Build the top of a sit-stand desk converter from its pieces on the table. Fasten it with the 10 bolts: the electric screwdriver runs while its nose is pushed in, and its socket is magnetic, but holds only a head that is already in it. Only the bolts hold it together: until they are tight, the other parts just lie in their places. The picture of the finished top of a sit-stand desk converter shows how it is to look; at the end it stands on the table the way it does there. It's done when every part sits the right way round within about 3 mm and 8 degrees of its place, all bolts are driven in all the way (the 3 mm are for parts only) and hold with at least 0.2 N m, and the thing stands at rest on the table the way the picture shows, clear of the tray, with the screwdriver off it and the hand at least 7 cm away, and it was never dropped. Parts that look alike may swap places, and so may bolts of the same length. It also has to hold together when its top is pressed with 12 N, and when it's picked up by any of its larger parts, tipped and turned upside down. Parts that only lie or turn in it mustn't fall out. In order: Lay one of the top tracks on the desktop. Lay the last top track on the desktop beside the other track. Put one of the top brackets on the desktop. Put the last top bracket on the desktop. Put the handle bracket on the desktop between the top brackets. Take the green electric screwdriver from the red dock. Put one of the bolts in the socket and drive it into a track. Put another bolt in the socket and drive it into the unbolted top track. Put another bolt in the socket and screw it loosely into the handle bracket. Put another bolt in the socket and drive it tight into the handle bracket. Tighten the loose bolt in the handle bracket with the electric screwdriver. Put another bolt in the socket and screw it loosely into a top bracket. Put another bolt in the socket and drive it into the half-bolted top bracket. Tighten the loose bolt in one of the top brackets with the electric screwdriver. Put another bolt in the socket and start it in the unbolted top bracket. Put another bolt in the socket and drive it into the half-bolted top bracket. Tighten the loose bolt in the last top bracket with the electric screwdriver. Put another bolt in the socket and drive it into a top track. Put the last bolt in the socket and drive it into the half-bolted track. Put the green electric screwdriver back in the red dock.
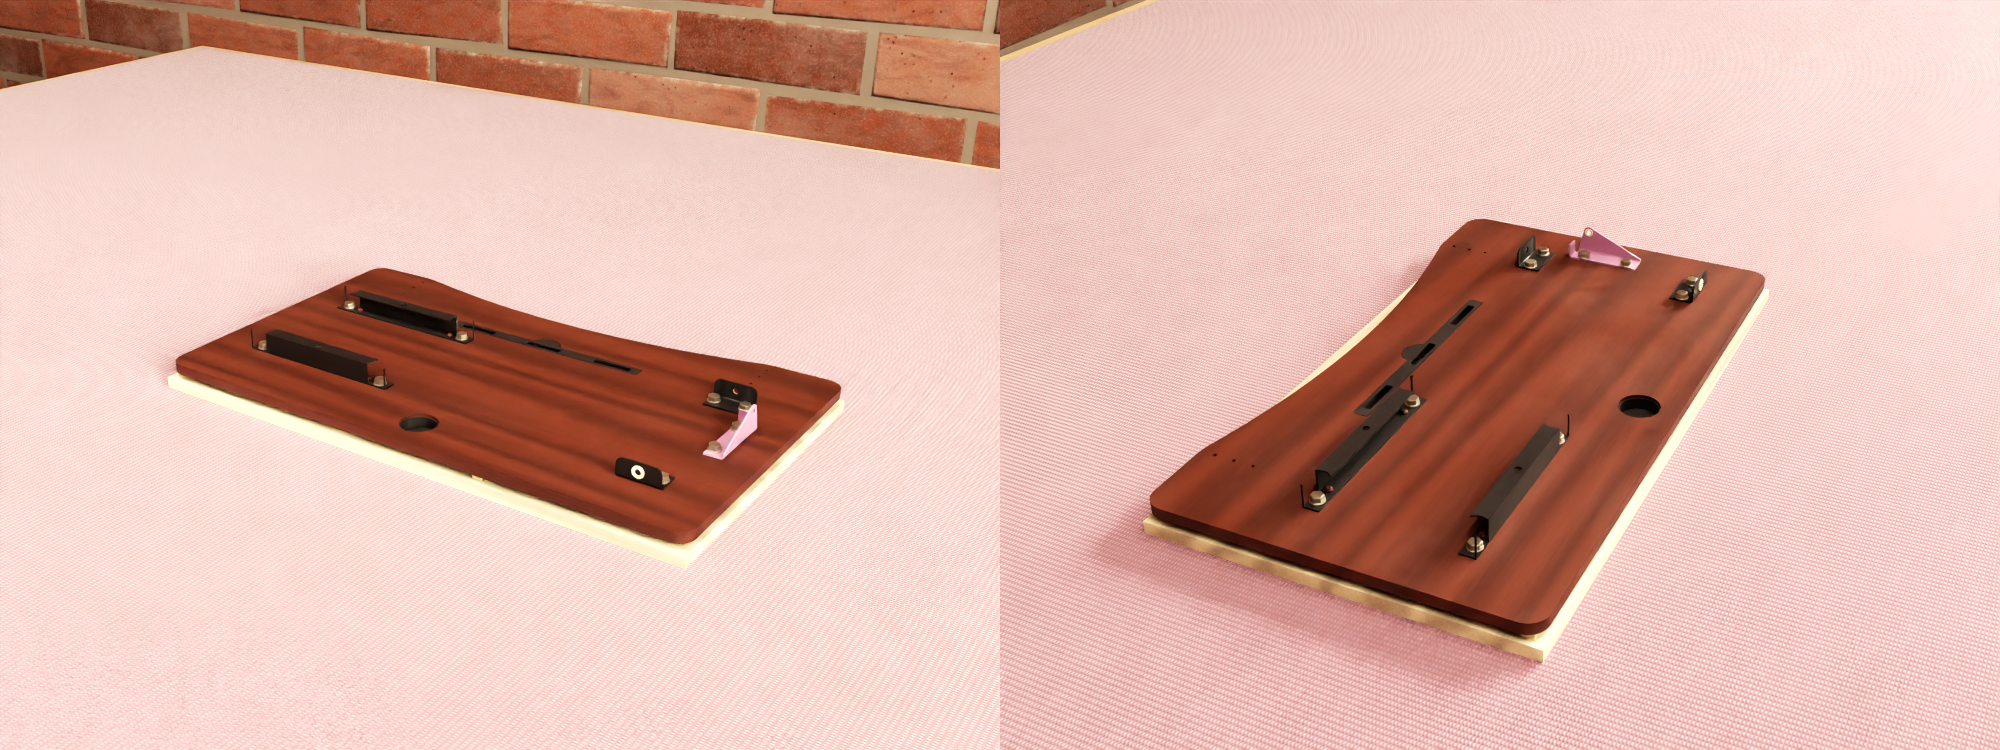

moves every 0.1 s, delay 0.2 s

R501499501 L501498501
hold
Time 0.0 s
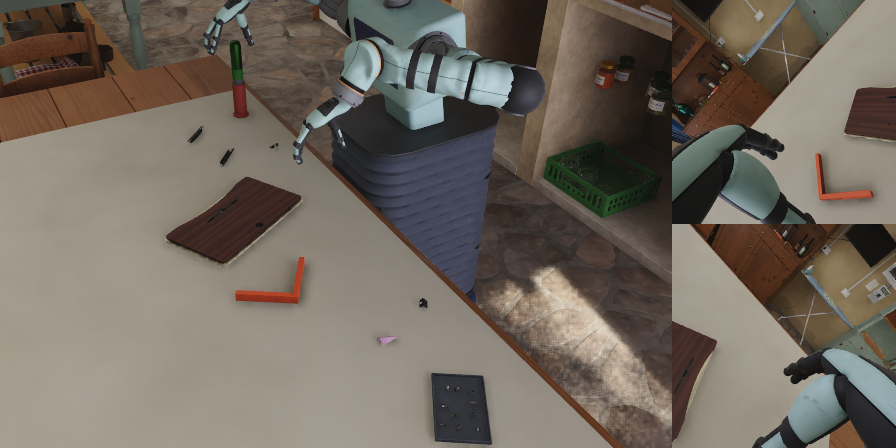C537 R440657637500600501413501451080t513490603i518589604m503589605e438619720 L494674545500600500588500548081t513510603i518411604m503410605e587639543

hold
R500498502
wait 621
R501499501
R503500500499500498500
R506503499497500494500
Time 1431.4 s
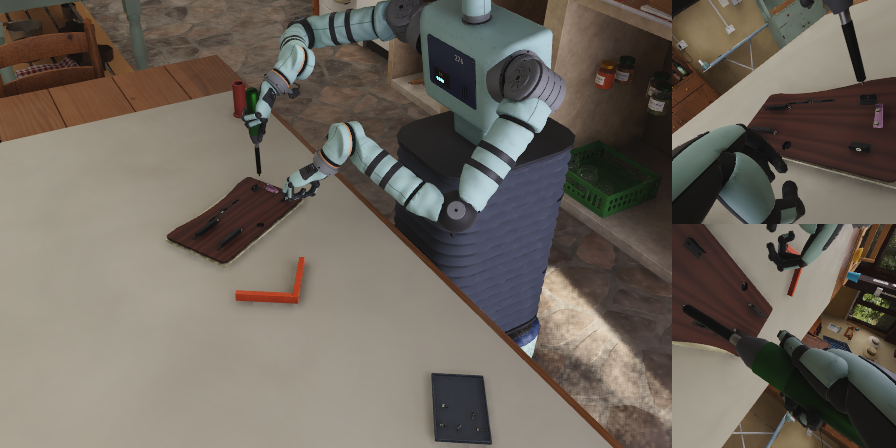C537 R442695616413549502508518402000t557579566i517529571m504521557e479676707 L479731588491597520593501537004t514473590i515448591m505464562e568713549

hold
hold
hold
hold
hold
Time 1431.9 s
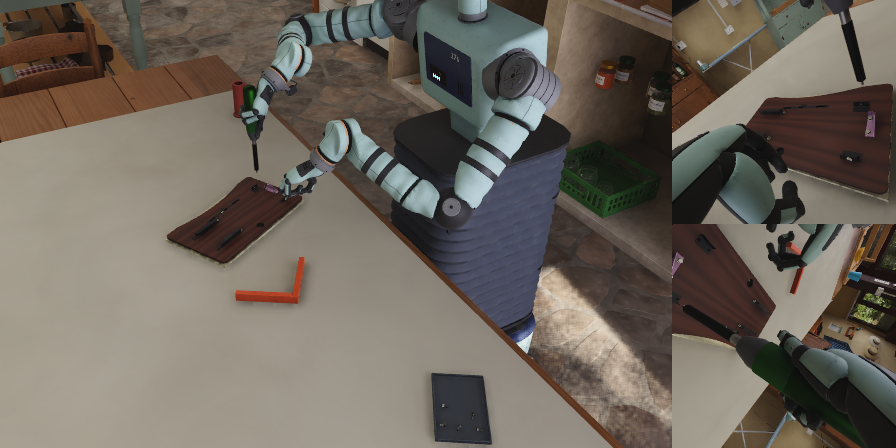C537 R441695618413548502508519402000t557579566i517529571m504521557e477676712 L478731590491597521593501537004t514473590i515448591m505464562e565713554

hold
hold
hold
hold
hold
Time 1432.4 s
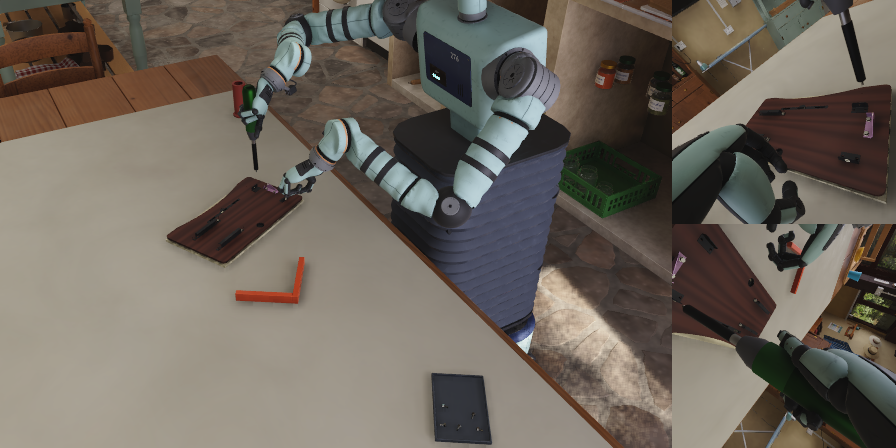C537 R441695619413549502508519402000t557579566i517529571m504521557e477676712 L478731590491597521593501536004t514473590i515448591m505464562e565713554

hold
hold
hold
R502498500 L501499500
R502500500 L502501500
R502502499 L502504499
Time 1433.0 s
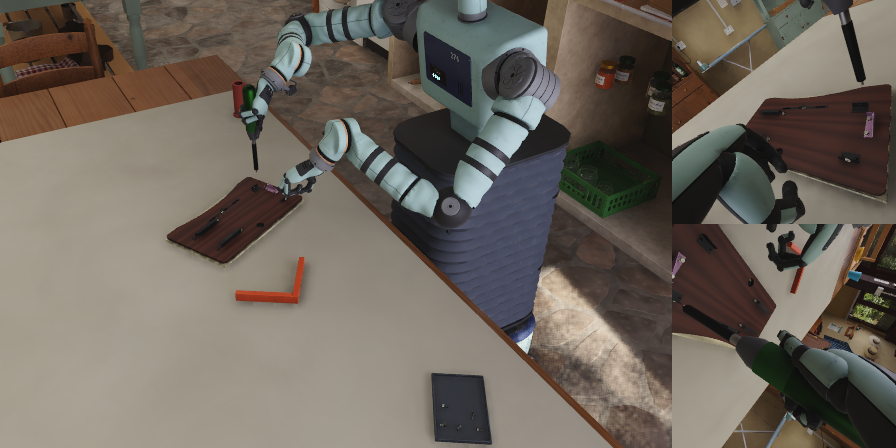C537 R441695619413549502508519402000t557579566i517529571m504521557e477676712 L478731590491597521593501537004t514473590i515448591m505464562e565713554

R502504499 L502508499
R502506499 L502510499500499500500
R502507499 L502510499
R502507498 L502509499
R502507498 L502506499
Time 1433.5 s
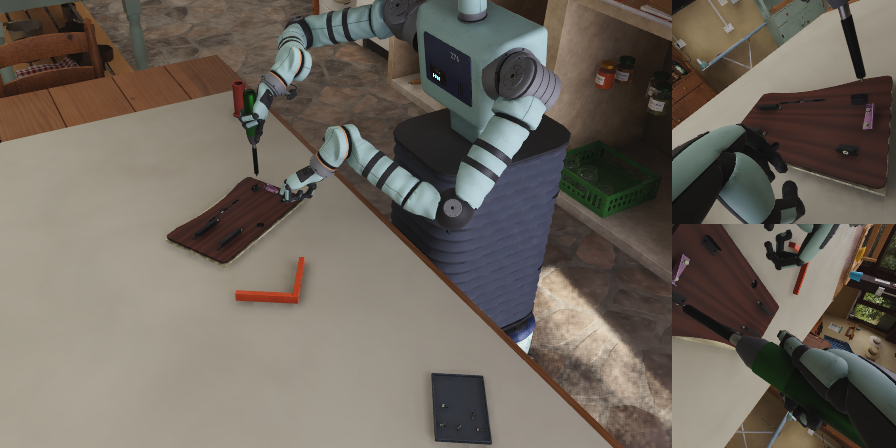C537 R441698619413548502508519402000t557579566i517529571m504521557e478678712 L478736590491597521593500537004t514473590i515448591m505464562e566714554

R501505499 L501503500500499500500
R502503500
R502501500
hold
hold
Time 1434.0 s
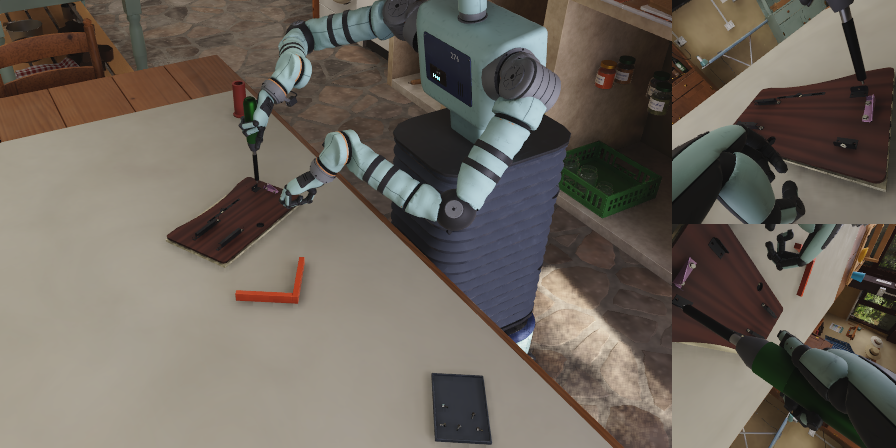C537 R441703618413549503508519402000t557579566i517529571m504521557e478681712 L478739590491597521592500538004t514473590i515448591m505464562e567715555

hold
hold
hold
hold
hold
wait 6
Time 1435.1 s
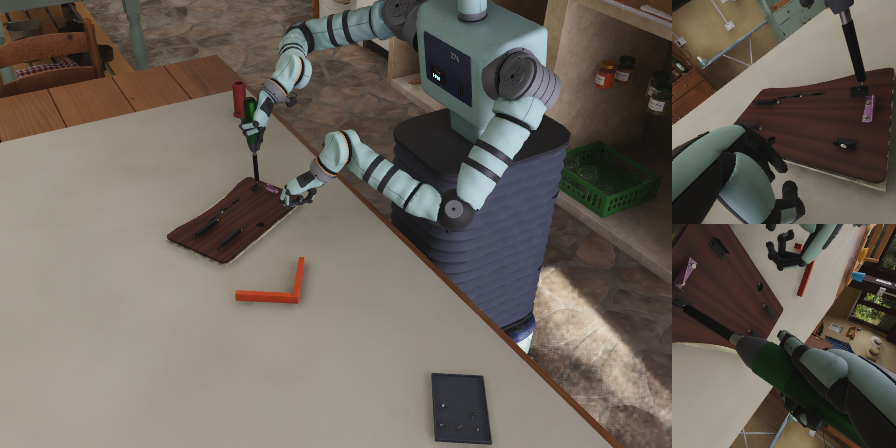C537 R441703618413549502508519402000t557579566i517529571m504521557e478681712 L478739590491597521592500538004t514473590i515448591m505464562e567715555

hold
hold
hold
hold
hold
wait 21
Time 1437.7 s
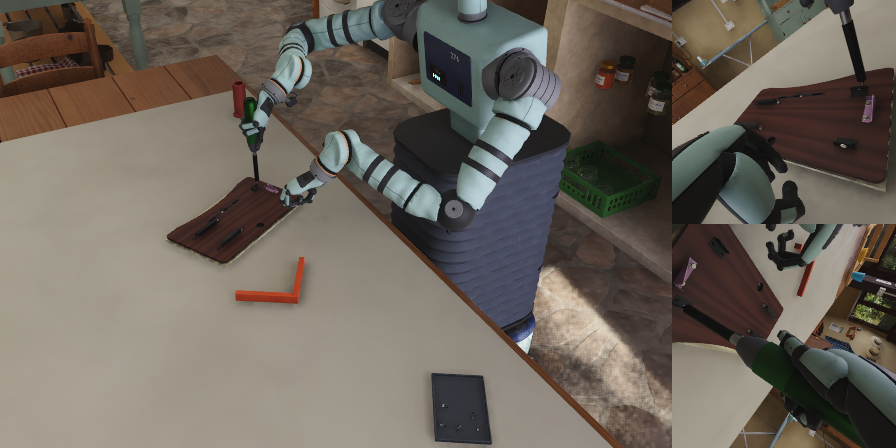C537 R441703618413549502508519402000t557579566i517529571m504521557e478681712 L478739590491597521592500538004t514473590i515448591m505464562e567715555

hold
hold
hold
hold
hold
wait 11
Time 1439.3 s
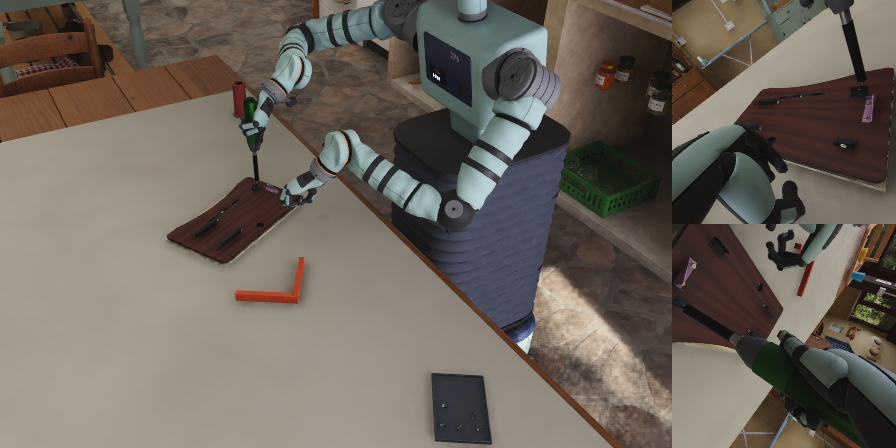C537 R441703618413549502508519402000t557579566i517529571m504521557e478681712 L478739590491597521592500538004t514473590i515448591m505464562e567715555

hold
hold
hold
hold
hold
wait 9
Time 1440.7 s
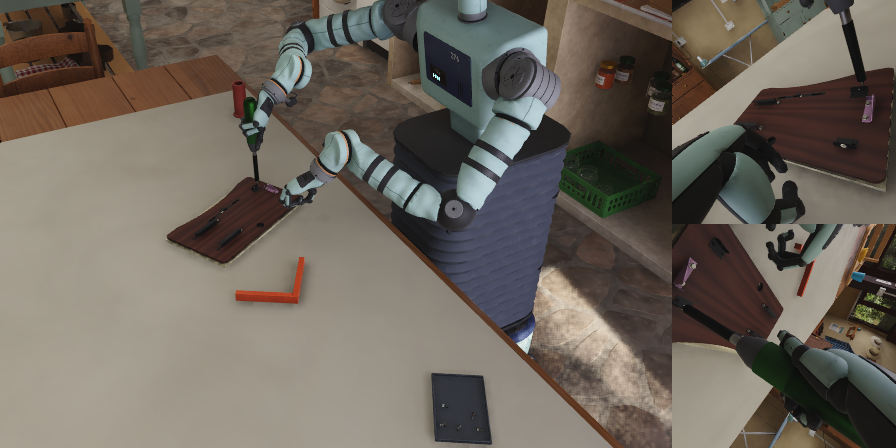C537 R441703618413549502508519402000t557579566i517529571m504521557e478681712 L478739590491597521592500538004t514473590i515448591m505464562e567715555

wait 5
R502498499
R504502499
R505505499
R504504499
R502502500
hold
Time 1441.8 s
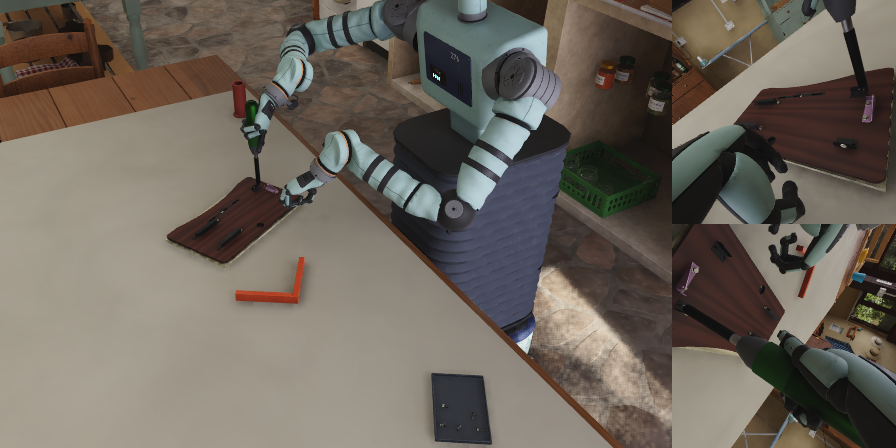C537 R442705618413549502508519402000t557579566i517529571m504521557e479682711 L478739590491597521592500538004t514473590i515448591m505464562e567715555

hold
R502498500
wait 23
R502499500
hold
hold
R501498500
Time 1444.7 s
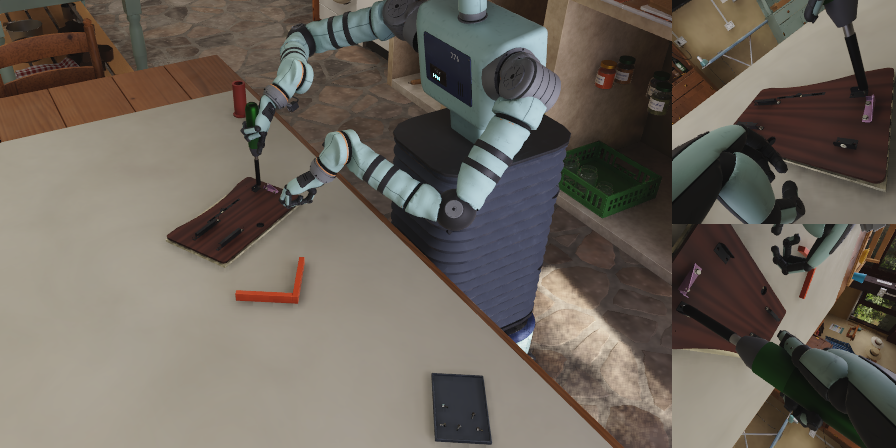C537 R442706618413548502508519402000t557579566i517529571m504521557e479683712 L478739590491597521592500538004t514473590i515448591m505464562e567715555

hold
R501498500
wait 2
R502498500
hold
R501498501
hold
R501498499
hold
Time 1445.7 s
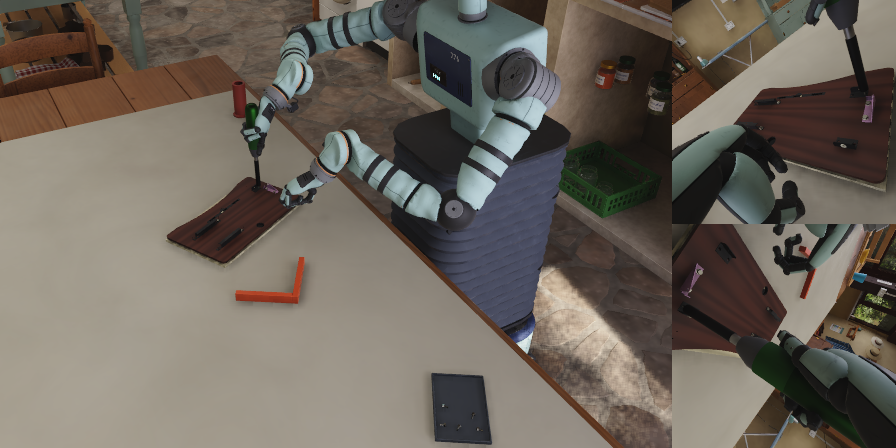C537 R441706618413549502508519402000t557579566i517529571m504521557e479683712 L478739590491597521592500538004t514473590i515448591m505464562e567715555

R503498501
R502498501
R500498500
hold
R503498499
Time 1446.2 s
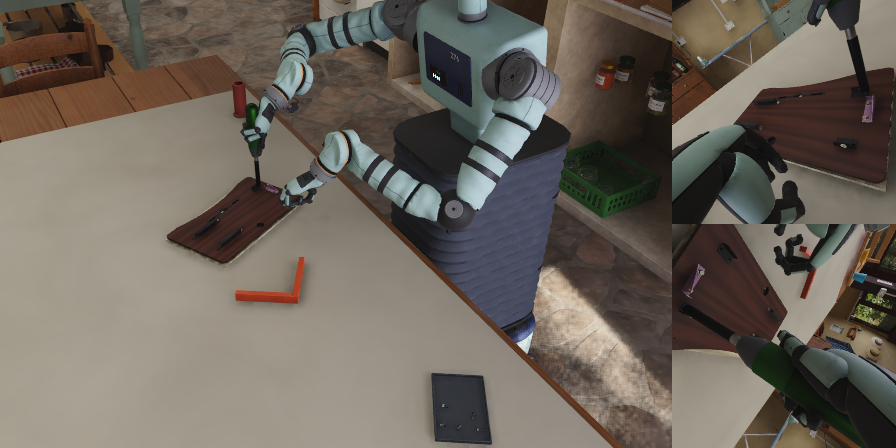C537 R441707618413549502508519402000t557579566i517529571m504521557e479683712 L478739590491597521592500538004t514473590i515448591m505464562e567715555

hold
R502498500
hold
hold
hold
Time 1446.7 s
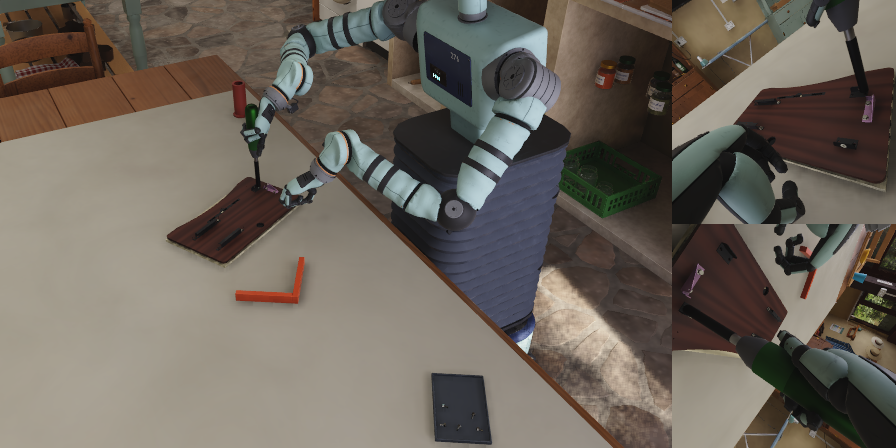C537 R441707618413549502508519402000t557579566i517529571m504521557e479684712 L478739590491597521592500538004t514473590i515448591m505464562e567715555

hold
R502498500
hold
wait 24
R503497499
hold
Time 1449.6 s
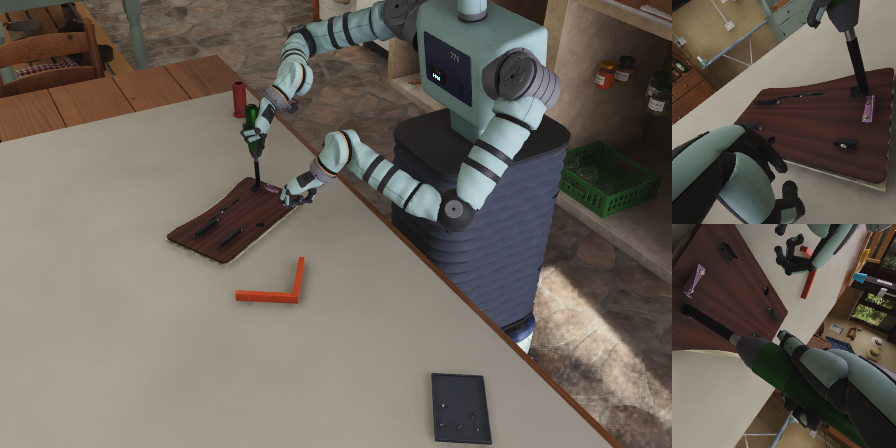C537 R441707618413549502508519402000t557579566i517529571m504521557e479684712 L478739590491597521592500538004t514473590i515448591m505464562e567715555

R502498500
R502499500
R501500500
hold
hold
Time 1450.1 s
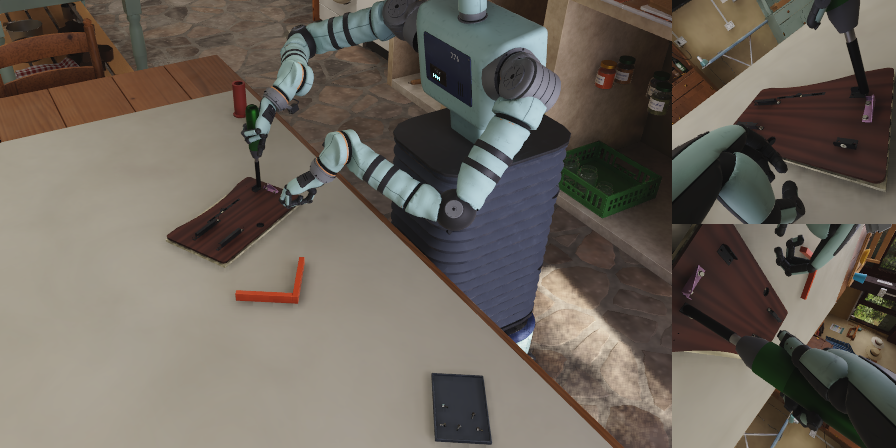C537 R442707618413548502508519402000t557579566i517529571m504521557e479684712 L478739590491597521592500538004t514473590i515448591m505464562e567715555

R501499500500499500500
hold
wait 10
R501498500
R500497501
R499497502
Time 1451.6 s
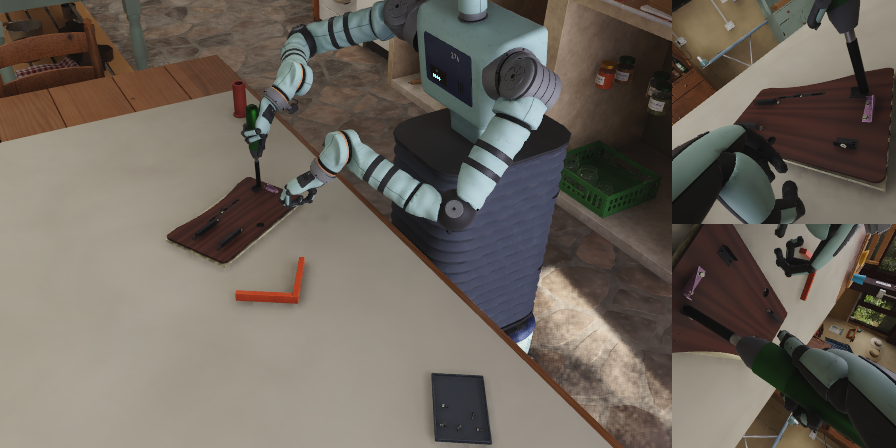C537 R442707618413549502509518402000t557579566i517529571m504521556e479684712 L478739590491597521592500538004t514473590i515448591m505464562e567715555

R499497502
R502497499
R504497497
R503497500
R501498503
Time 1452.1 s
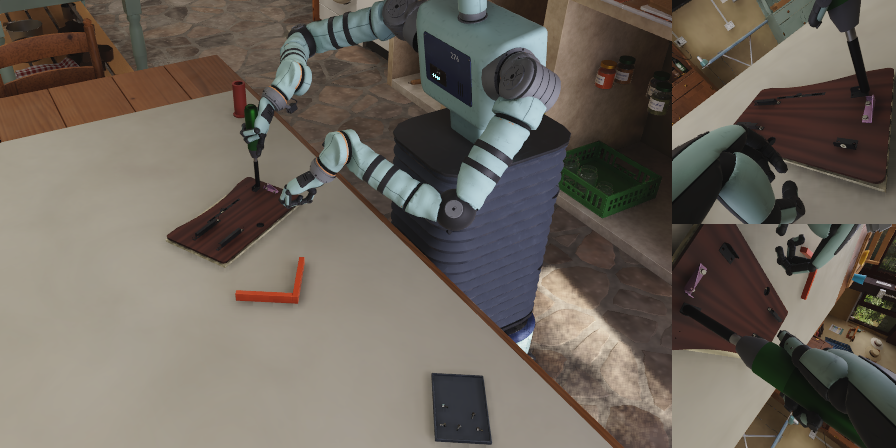C537 R441707618413549502508518402000t557579566i517529571m504521557e479683712 L478739590491597521592500538004t514473590i515448591m505464562e567715555

R501498501
R501498497
R502498498
R503498502
R501498502
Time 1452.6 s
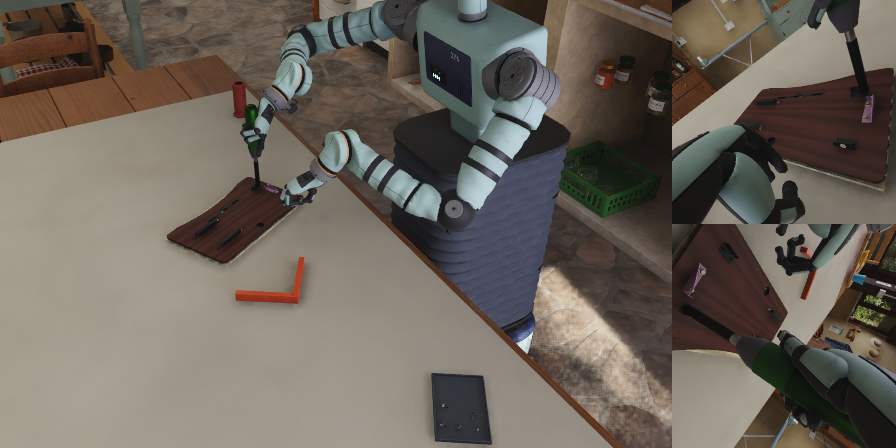C537 R441707618413549502508518402000t557579566i517529571m504521557e479684712 L478739590491597521592500538004t514473590i515448591m505464562e567715555

R499498499
R502498498
R505497500
R502497501
R498497501
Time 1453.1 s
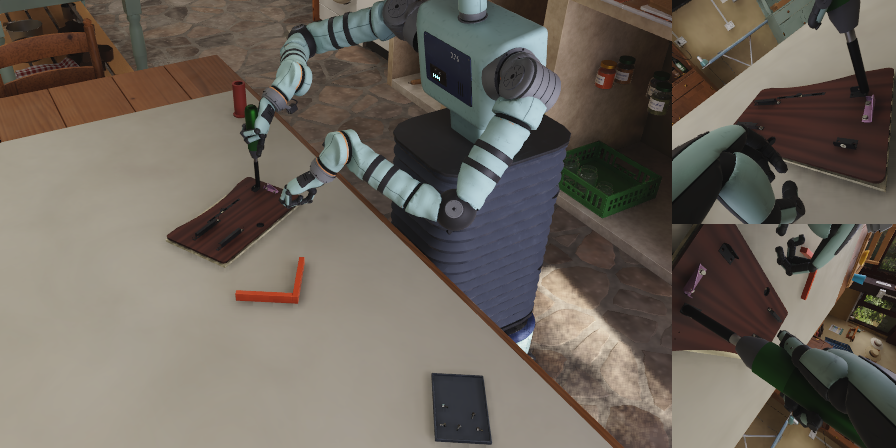C537 R441707618413549502508518402000t557579566i517529571m504521556e479684712 L478739590491597521592500538004t514473590i515448591m505464562e567715555

R499498500
R502499500
R503499500
hold
hold
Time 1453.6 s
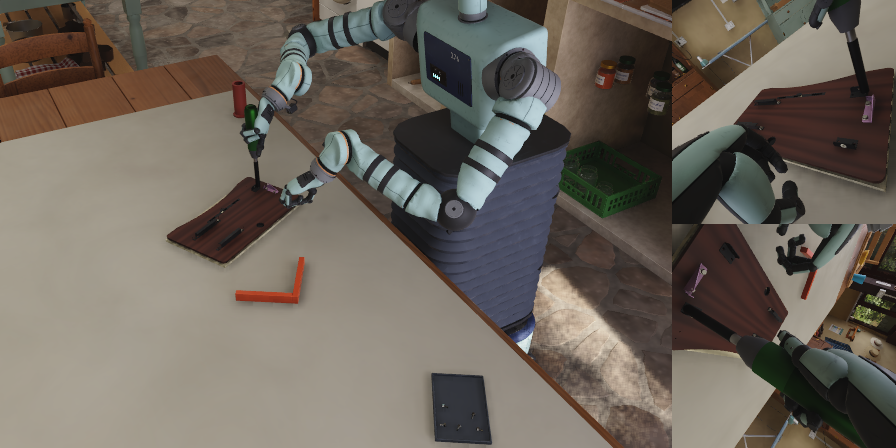C537 R441707618413549502508518402000t557579566i517529571m504521557e479684712 L478738590491597521592500538004t514473590i515448591m505464562e567715555

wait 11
R502499500
R502500499
R501502499
R500502500
R500502500
hold
hold
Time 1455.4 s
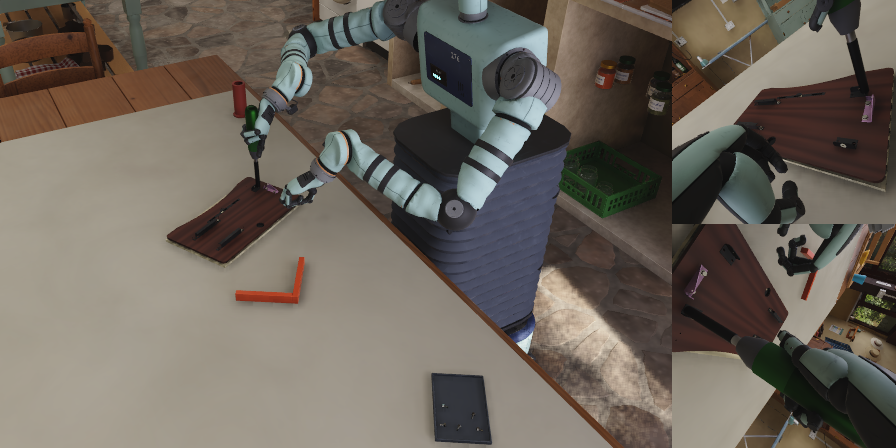C537 R441708618413549502509518402000t557579566i517529571m504521556e480684712 L478738590491597521592500538004t514473590i515448591m505464562e567715555

hold
hold
hold
hold
hold
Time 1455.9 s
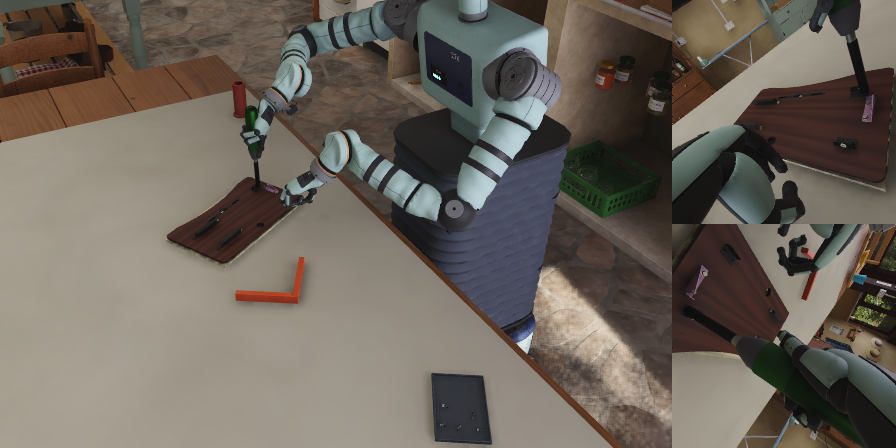C537 R441708618413549502509518402000t557579566i517529571m504521556e480684712 L478739590491597521592500538004t514473590i515448591m505464562e567715555

R502498500
hold
R501498500
hold
hold
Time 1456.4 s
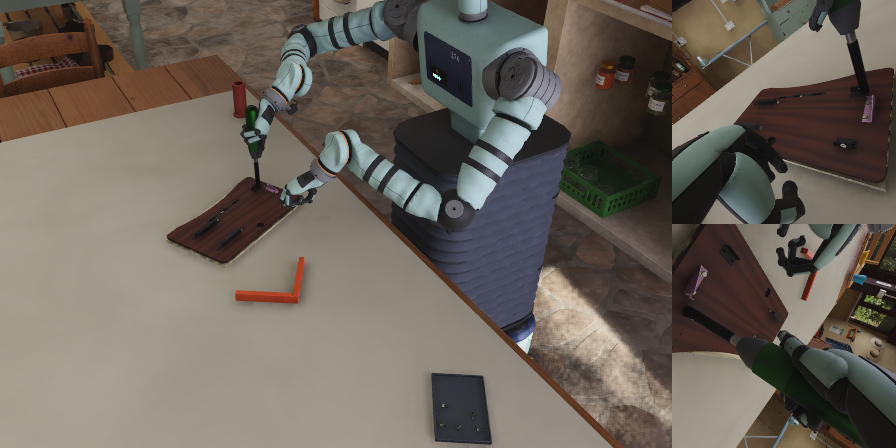C537 R441708618413549502509518402000t557579566i517529571m504521556e479684712 L478739590491597521592500538004t514473590i515448591m505464562e567715555

hold
hold
hold
hold
hold
hold
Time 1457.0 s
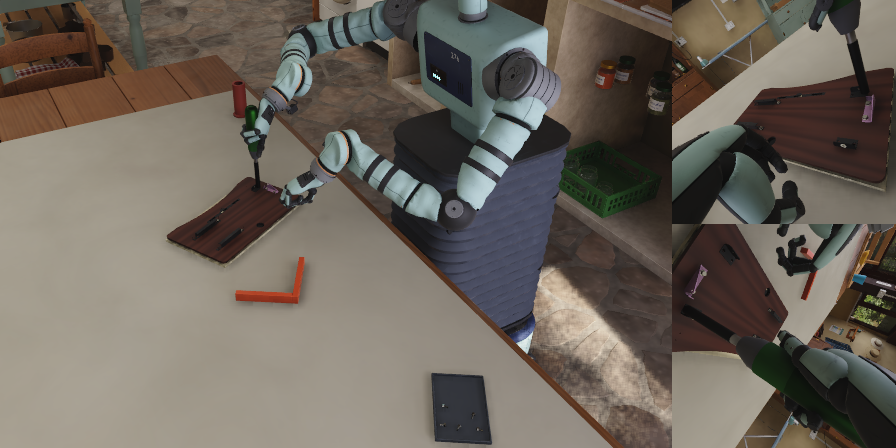C537 R441708618413549502509518402000t557579566i517529571m504521556e479684712 L478738590491597521592500538004t514473590i515448591m505464562e567715555

hold
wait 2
R501488500
R500431500
R501390500
R504468500
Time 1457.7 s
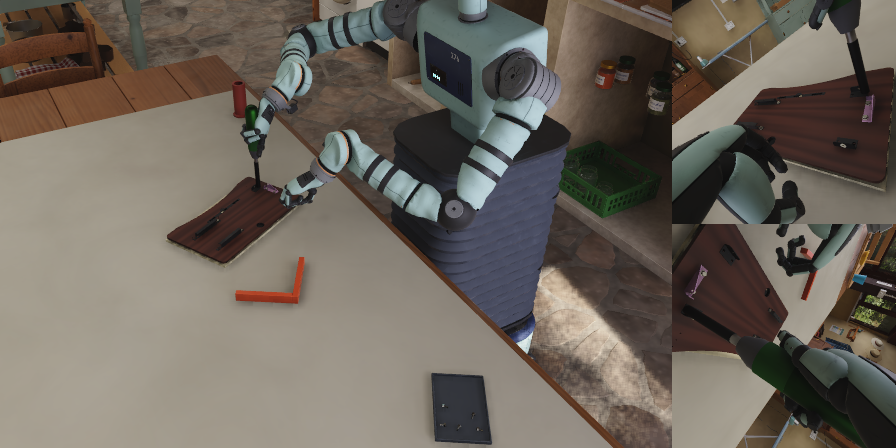C537 R441707618413549502508519402000t557579566i517529571m504521556e479683712 L478739590491597521592500538004t514473590i515448591m505464562e567715555

R503564500
R500564501 L501500500
hold
R503499500
hold
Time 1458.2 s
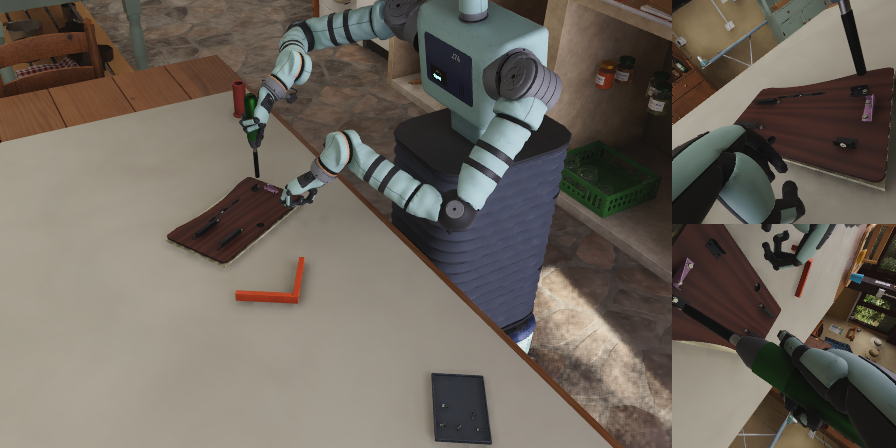C537 R441701618413548502508519402000t557579566i517529571m504521556e478681712 L478739590491597521592500538004t514473590i515448591m505464562e567716555

hold
hold
hold
hold
R502498500 L501498500
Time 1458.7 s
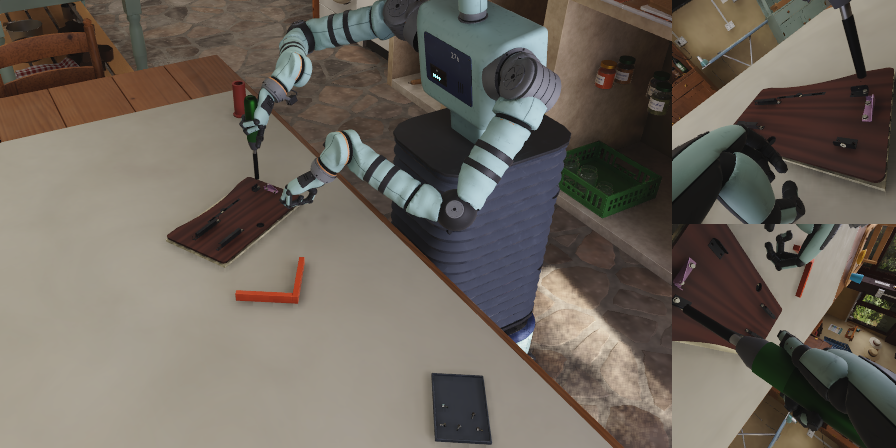C537 R441702618412548502508519402000t557579566i517529571m504521556e478681712 L478739590491597521592500538004t514473590i515448591m505464562e567715555

hold
hold
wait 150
R502495500 L501496500
R503491499 L502492500
R504487497 L503487497500499500500
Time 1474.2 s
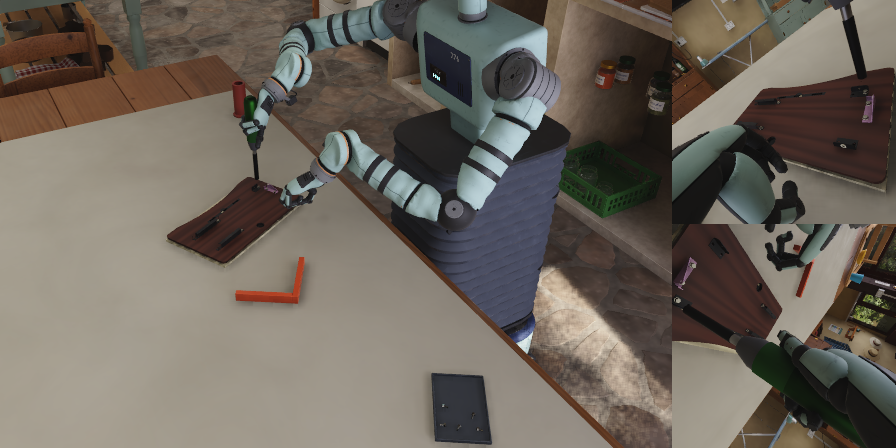C537 R441702618413549502508519402000t557579566i517529571m504521556e478681712 L478739590491597521592500538004t514473590i515448591m505464562e567715555

R506484495 L504484493499498500500
R509481492500499500500 L506484485499495499500
R512478488500498500500 L510486476499492498500
R516475484 L513491468498489497500
R518474481500499499500 L515495461497486496500e509499489
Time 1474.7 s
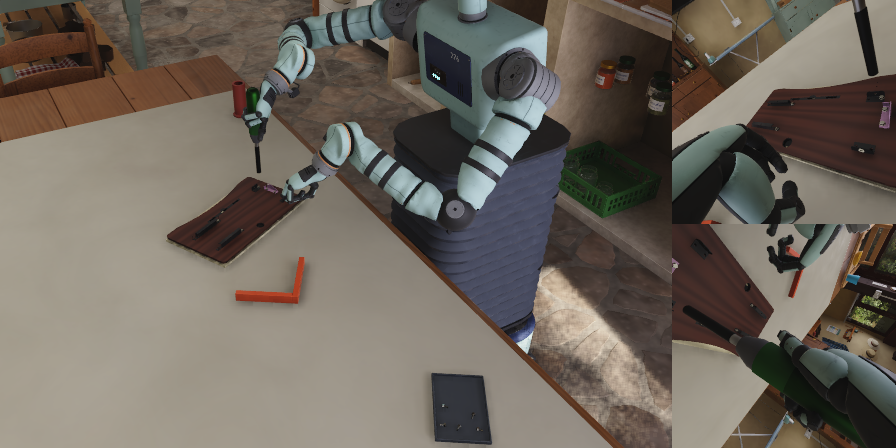C537 R443695616412548501510519402000t557579566i517529571m504521556e477678710 L480732585491598519590500543004t514473590i515448591m505464562e567715554

R520474479500498499500 L516497458497485496500
R522474478 L517498457497485497500
R523475478499498500500 L517498458496485497500
R523476478 L516498458496485497500
R521477479500498500500 L516499458496485497500e509498490
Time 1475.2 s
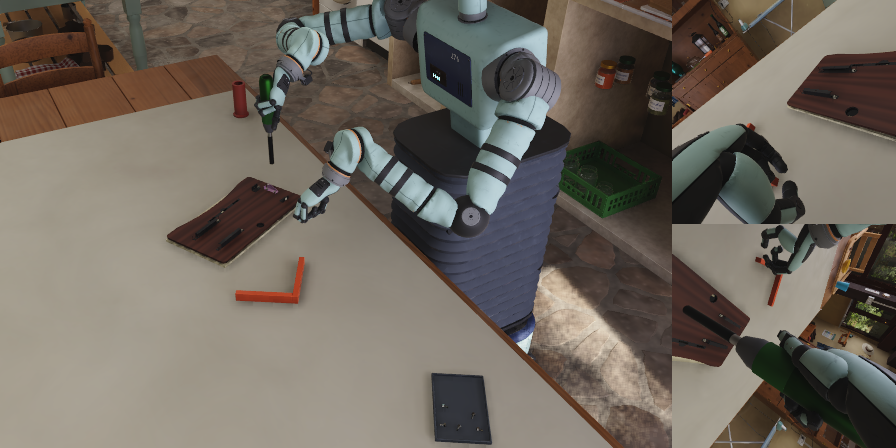C537 R453681604413549498513518402000t557579566i517529571m504521556e473673697 L488730563493599513576497565004t514473590i515448591m505464562e573715548

R518478481 L517499458496485497500
R516482485500499499500 L517499458496485497500
R514485488500499499500 L517498458496485498500
R510488492500499500500 L517498458496485498500e508495490
R507491495 L517497459496485498500
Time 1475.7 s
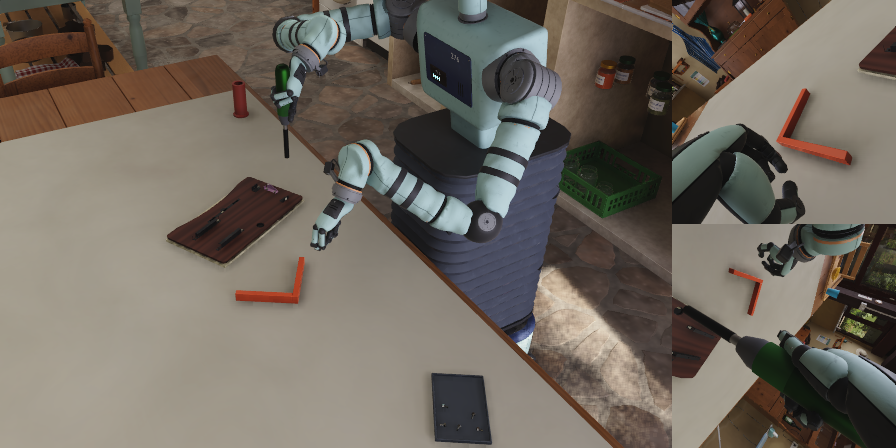C537 R463671594413549495515518403000t557579566i517529571m504521556e472667683 L497731539496600505554498584004t514473590i515448591m505464562e579715544

L515497463496486499500
L513498468496488499500
R501498501 L510498477497491499500
L506498486498494500500
L503498493499497500500e500496495
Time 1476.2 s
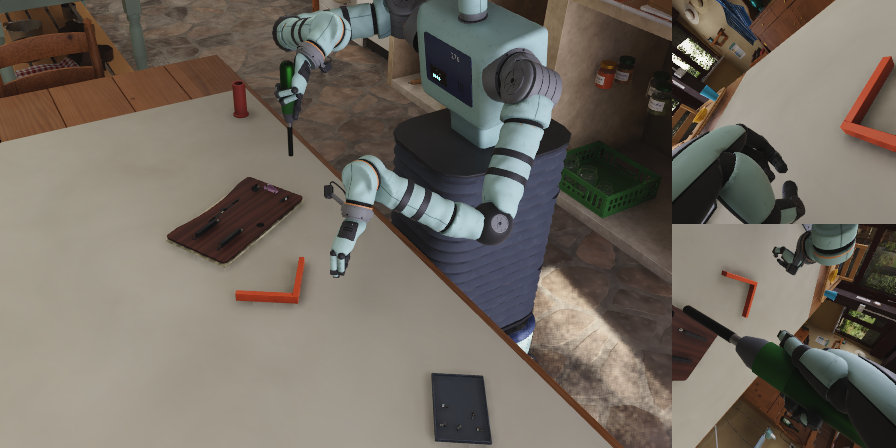C537 R465669591413548495516518403000t557579566i517529571m504521556e472665679 L505730518498600498531503595004t514473590i515448591m505464562e583713540

hold
hold
hold
hold
B500502500
B500510500
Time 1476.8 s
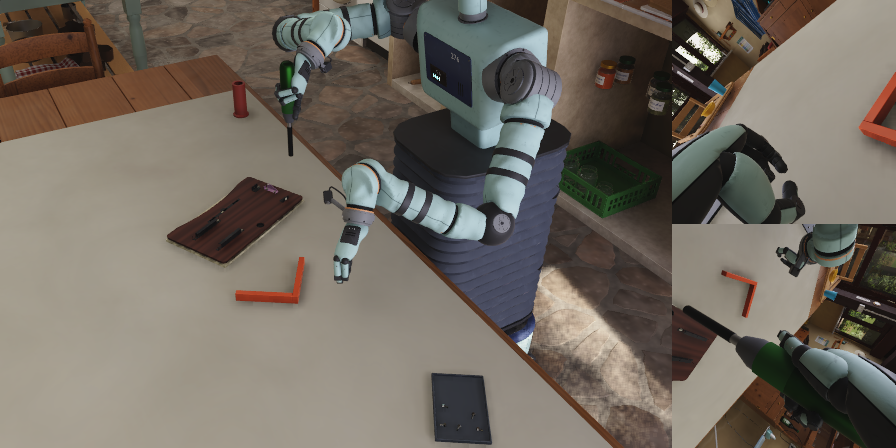C537 R465669591413548495516518403000t557579566i517529571m504521556e472665679 L506730515499600497527503596004t514473590i515448591m505464562e584712538

B500520500
B500530500
B500540501
B500549501
B500555500
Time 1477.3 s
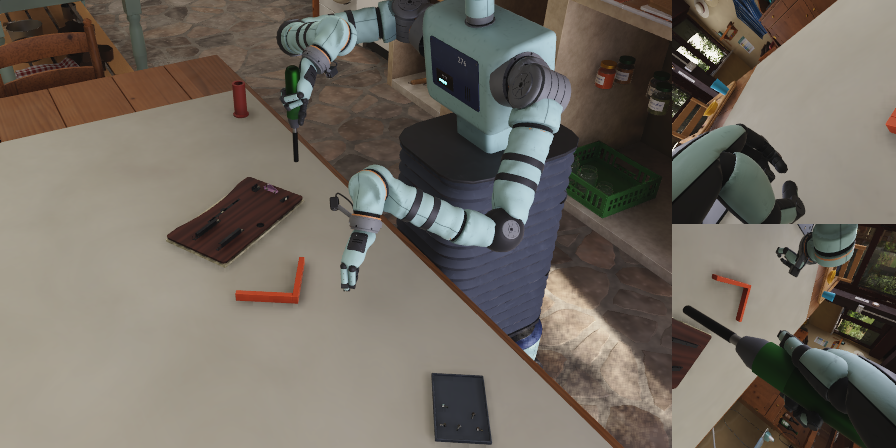C537 R470669583413548494516518403000t557579566i517529571m504521556e476665671 L510730506499600496527504596004t514473590i515448591m505464562e588712531

B499560500
B499564501
B500565501
B500565501
B500564501
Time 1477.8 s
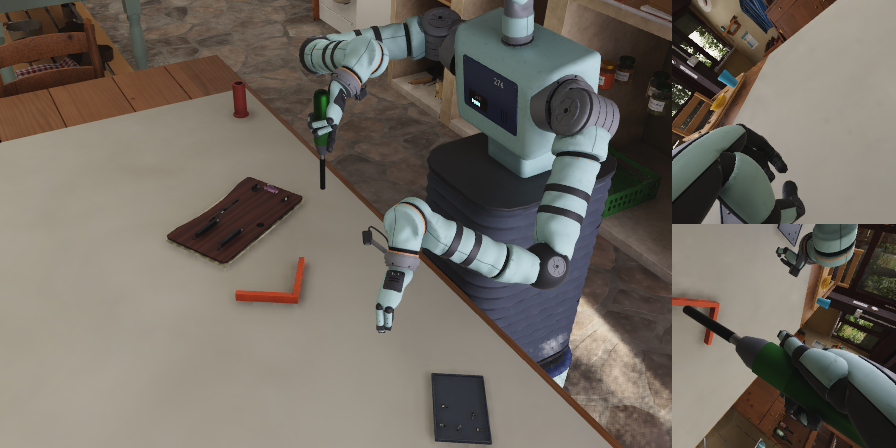C537 R486669554413548494516518403000t557579566i517529571m504521556e491665644 L527730477499600497527504596004t514473590i515448591m505464562e603712504

B500561500
B500555500
B500548501
B500540501
B499530500
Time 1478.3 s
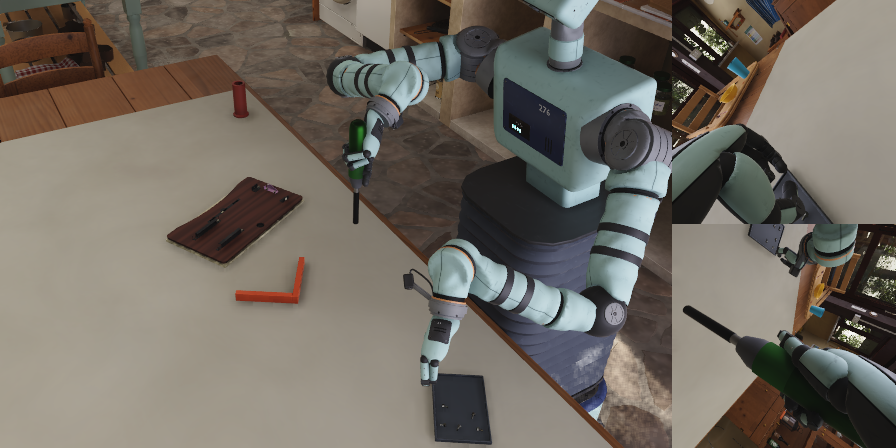C537 R503669523413548494516519403000t557579566i517529571m504521556e508665614 L543730447498600497527503596004t514473590i515448591m505464562e620712474

L500497503 B499520500
B500510500
hold
hold
hold
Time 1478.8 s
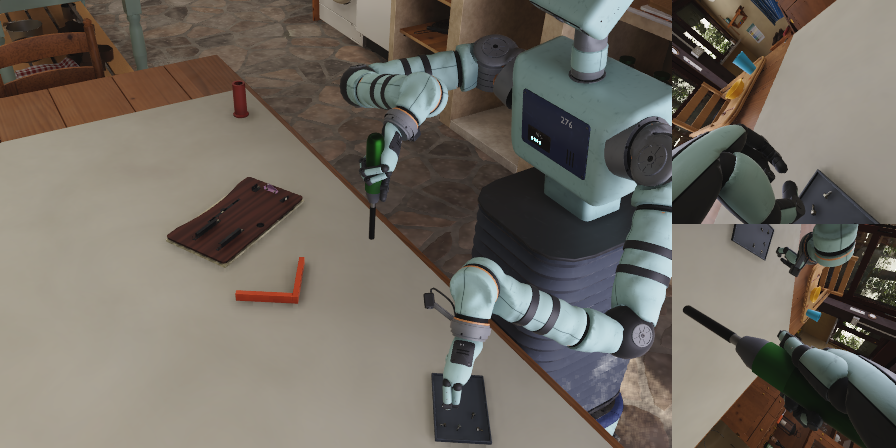C537 R509669513413548494516518403000t557579566i517529571m504521556e515665602 L550730437498600497527503596004t514473590i515448591m505464562e627712461

hold
hold
hold
hold
hold
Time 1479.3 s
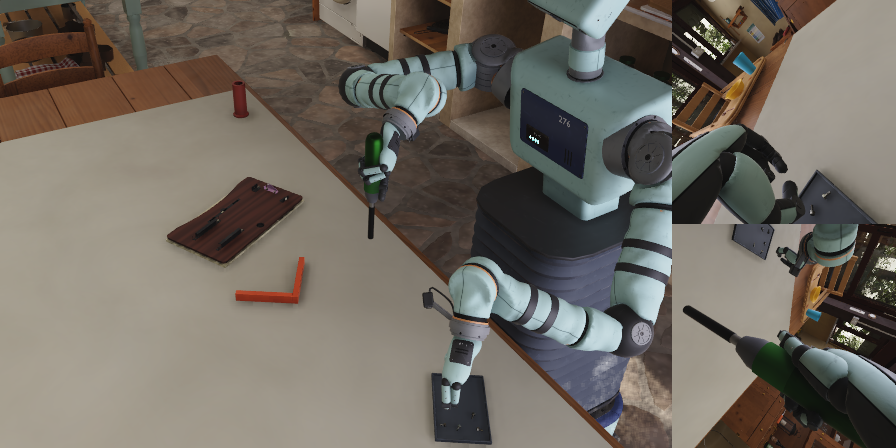C537 R509669513413548494517518403000t557579566i517529571m504521556e515665601 L549730437499600497527503596004t514473590i515448591m505464562e627712461

hold
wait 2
L501499501
L502503501
L502507500
L502511500
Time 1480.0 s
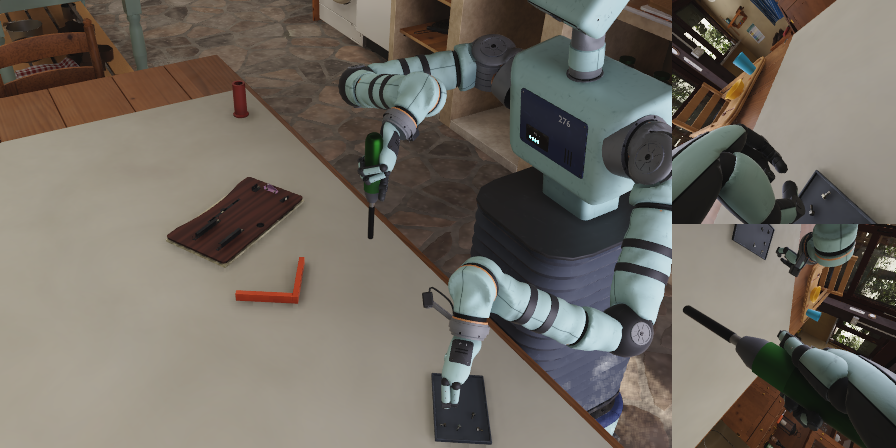C537 R508669514413548494517518403000t557579566i517529571m504521556e515665601 L549730437499600497527503596004t514473590i515448591m505464562e627712461

L503514500
L503513500
L502509500
L502504501
hold
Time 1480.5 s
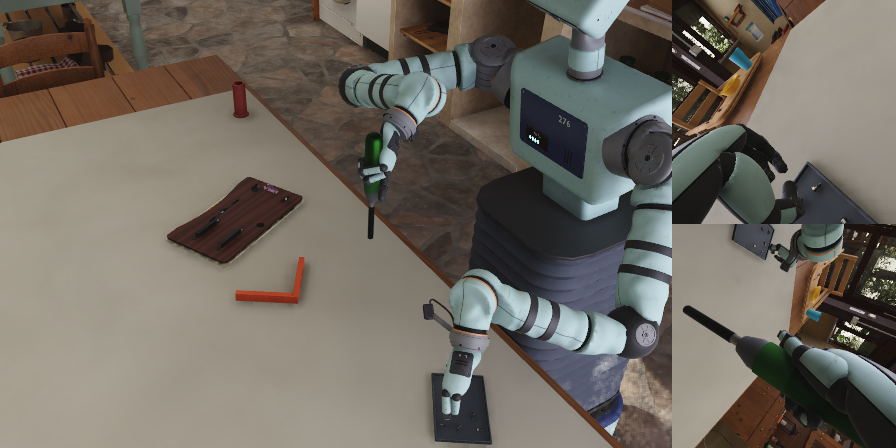C537 R508669514413548494517518403000t557579566i517529571m504521556e515665601 L550737437499600497527503596004t514473590i515448591m505464562e630713461

hold
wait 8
L500499501
L500501501
L499504501
L498507501
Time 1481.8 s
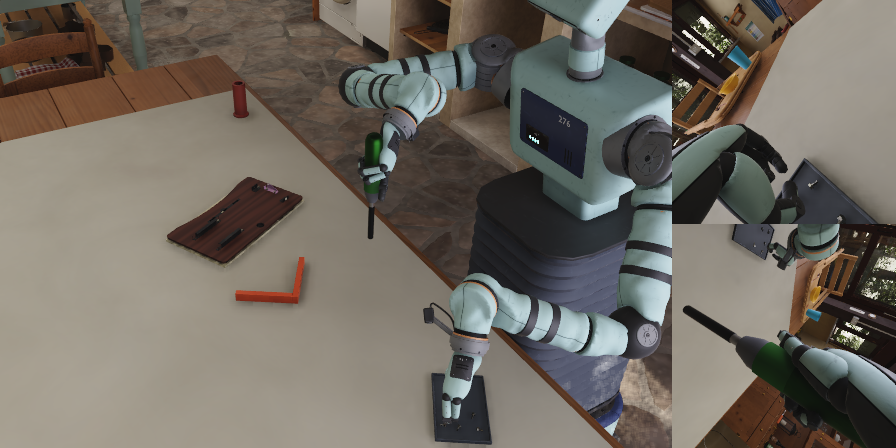C537 R508669514413548494517518403000t557579566i517529571m504521556e515665601 L550739437499600497527503596004t514473590i515448591m505464562e631714461

L497510502500499500500
L497511502
L498510501
L500508501
L501505501
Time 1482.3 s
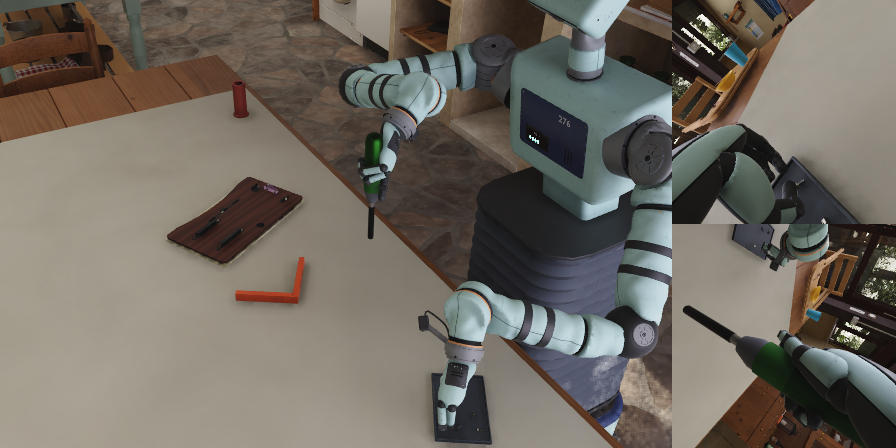C537 R508669514413548494517518403000t557579566i517529571m504521556e515665601 L549744437499600497526503597004t514473590i515448591m505464562e630714462

L501503501
Le498497497
hold
hold
hold
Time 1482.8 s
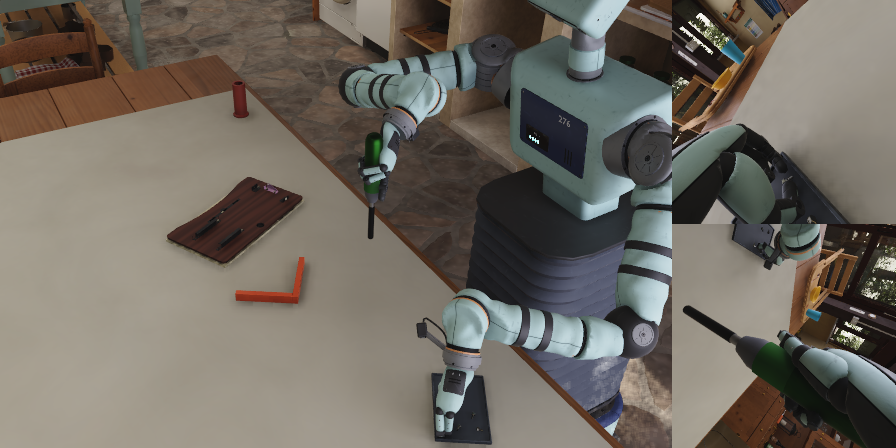C537 R508669514413548494517518403000t557579566i517529571m504521556e515665601 L548748437499600497526503597004t514473590i515448591m505464562e630714462

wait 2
L501500501
L501501501499499500500
L501501501
L501500501500500500500
hold
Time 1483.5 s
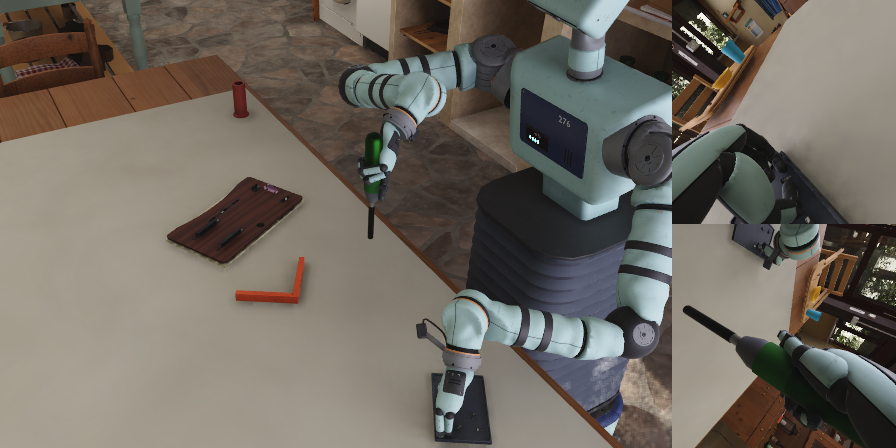C537 R508669514413548494517518403000t557579566i517529571m504521556e515665601 L548748437499600496525504597004t514473590i515448591m505464562e630714462

Lt501501501
hold
Li500501501
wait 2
Li500501501
Lt500496500i500505500
hold
L501499501t500496500i501505500
Lt500497500i501505500
